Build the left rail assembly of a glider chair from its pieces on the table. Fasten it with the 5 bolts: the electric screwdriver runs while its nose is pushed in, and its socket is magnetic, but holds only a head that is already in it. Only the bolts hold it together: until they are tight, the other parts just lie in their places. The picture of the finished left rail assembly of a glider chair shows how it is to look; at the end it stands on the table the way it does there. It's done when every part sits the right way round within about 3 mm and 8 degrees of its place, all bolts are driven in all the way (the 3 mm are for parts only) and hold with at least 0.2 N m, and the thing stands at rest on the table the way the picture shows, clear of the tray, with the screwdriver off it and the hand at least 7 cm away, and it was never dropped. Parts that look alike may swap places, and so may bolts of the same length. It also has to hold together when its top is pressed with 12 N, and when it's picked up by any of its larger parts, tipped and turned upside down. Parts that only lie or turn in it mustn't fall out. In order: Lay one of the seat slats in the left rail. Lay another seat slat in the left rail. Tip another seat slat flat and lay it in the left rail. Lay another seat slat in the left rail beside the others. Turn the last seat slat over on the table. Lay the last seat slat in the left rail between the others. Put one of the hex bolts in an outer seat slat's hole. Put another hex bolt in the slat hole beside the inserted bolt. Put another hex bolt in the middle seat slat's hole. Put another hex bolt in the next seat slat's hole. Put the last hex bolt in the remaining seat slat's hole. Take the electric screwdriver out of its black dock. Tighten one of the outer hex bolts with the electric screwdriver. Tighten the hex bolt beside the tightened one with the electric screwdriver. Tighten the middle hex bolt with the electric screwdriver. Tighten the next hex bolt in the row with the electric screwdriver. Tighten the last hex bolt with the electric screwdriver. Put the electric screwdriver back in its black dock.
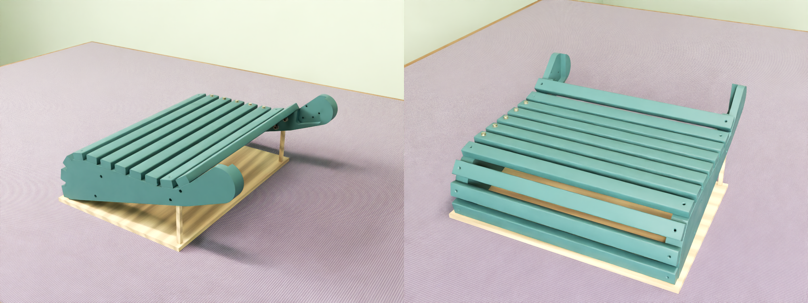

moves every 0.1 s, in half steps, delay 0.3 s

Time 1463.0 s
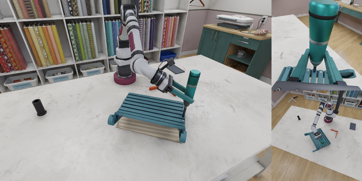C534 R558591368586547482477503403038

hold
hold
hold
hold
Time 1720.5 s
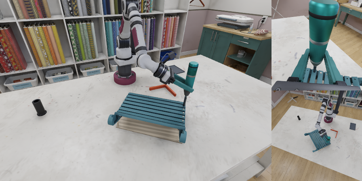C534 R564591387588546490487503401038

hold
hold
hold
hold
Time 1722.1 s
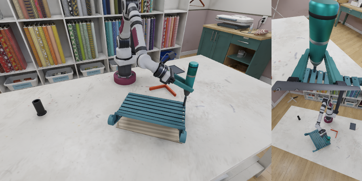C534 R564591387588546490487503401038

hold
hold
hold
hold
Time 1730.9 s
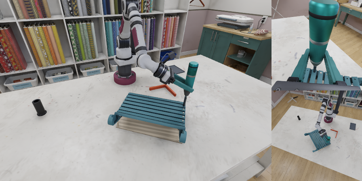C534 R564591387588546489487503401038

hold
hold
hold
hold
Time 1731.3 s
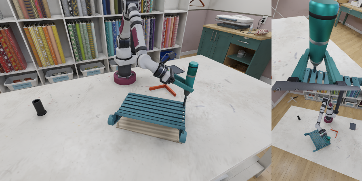C534 R564591387588546489487503401038

hold
hold
hold
hold
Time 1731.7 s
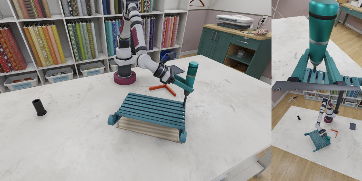C534 R564591387588546489487503401038

hold
hold
hold
hold
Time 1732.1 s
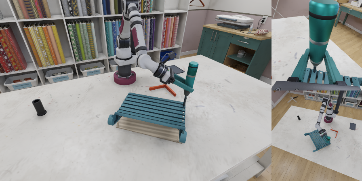C534 R564591387588546489487503401038

hold
hold
hold
hold
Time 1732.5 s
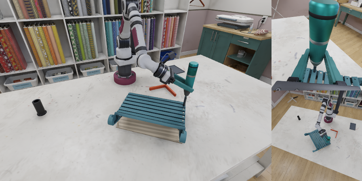C534 R564591387588546489487503401038

hold
hold
hold
hold
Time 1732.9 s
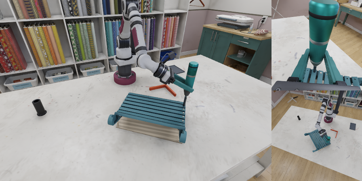C534 R564591387588546489487503401038

hold
hold
hold
hold
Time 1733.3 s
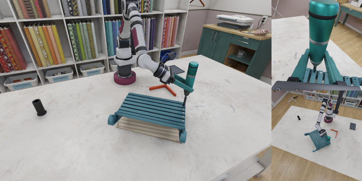C534 R564591387588546489487503401038

hold
hold
hold
hold
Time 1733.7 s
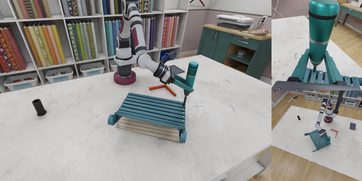C534 R564591387588546489487503401038

hold
hold
hold
hold
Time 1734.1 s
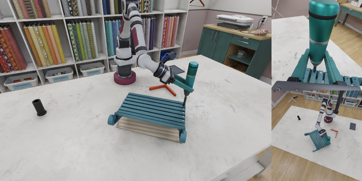C534 R564591387588546489487503401038

hold
hold
hold
hold
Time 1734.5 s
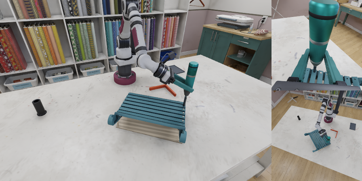C534 R564591387588546489487503401038

hold
hold
hold
hold
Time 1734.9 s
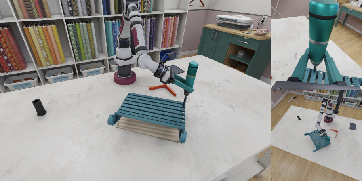C534 R564591387588546489487503401038

hold
hold
hold
hold
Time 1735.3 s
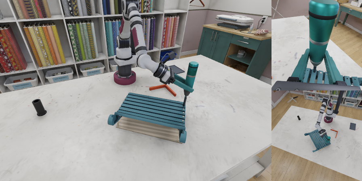C534 R564591387588546489487503401038

hold
hold
hold
hold
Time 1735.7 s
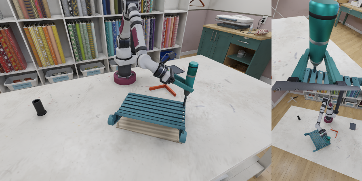C534 R564591387588546489487503401038

hold
hold
hold
hold
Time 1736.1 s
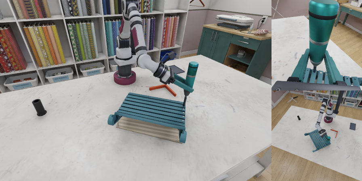C534 R564591387588546489487503401038

hold
hold
hold
hold
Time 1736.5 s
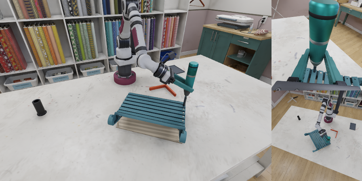C534 R564591387588546489487503401038

hold
hold
hold
hold
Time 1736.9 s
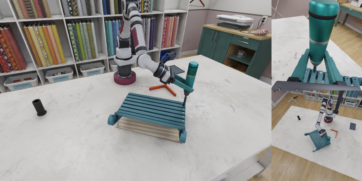C534 R564591387588546489487503401038

R501498502
R499490503
R499486503
R500478500
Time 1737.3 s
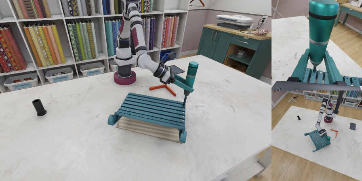C534 R564591387588546489487503401038

R500482500
hold
hold
R499498498
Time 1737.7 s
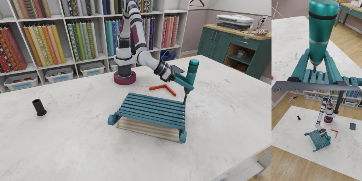C534 R564588388588547490487503401038

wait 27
R500494500
R500484500
R494474494500502500500
R473468476500508500500
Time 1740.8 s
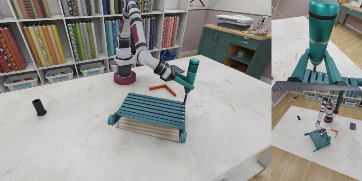C534 R564587388588547490487503401038

R449468457500516500500
R429474445500522500500
R417478440499524498500
R409484440497526499500
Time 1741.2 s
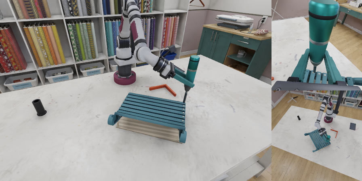C534 R562583385587547487484503401038

R405488442498526501500
R406488449501526502500
R405488451500526500500
R401492456498526501500
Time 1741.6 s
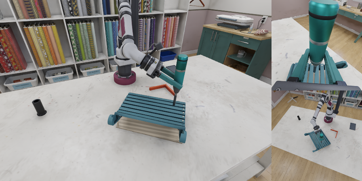C534 R544578373584546473468503405038

R396492459498526501500
R394490464500526500500
R392492468500526500500
R391494471498526501500
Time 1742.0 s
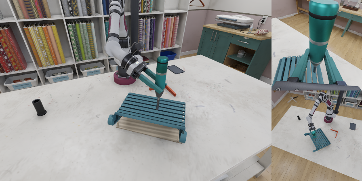C534 R524577363578547458451503413038

R390496473498526501500
R389496480501526502500
R390498487501526502500
R391498493500526500500
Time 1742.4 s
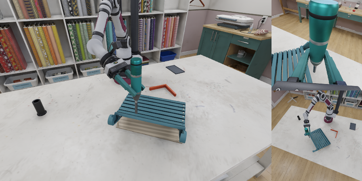C534 R501575356569546444436503424038

R393498499500526500500
R390498503498526501500
R389500505498526501500
R388500511501526502500
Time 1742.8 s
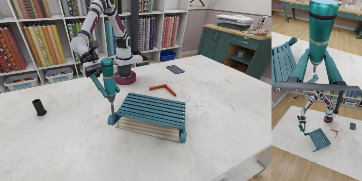C534 R477575352557547432423503437038

R388500515501526502500
R388502520500526500500
R391504521500526500500
R393504526501526502500
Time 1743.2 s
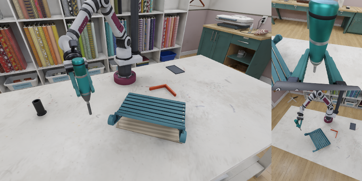C534 R453575354543547423412503452038

R396506534501526502500
R396508538500526500500
R397510540500524500500
R400508543500524500500
